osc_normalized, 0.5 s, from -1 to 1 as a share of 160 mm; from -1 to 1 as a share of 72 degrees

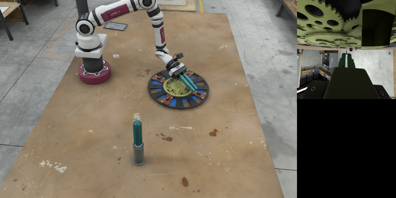R 517 -108 801, 68 -62 -38, 69 72 6, 6. Camera 385 -996 1563, -7 72 -69, 100 10 0

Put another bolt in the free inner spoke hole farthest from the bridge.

[0.000, -0.002, -0.030, 0.000, -0.001, -0.007, 1.00]
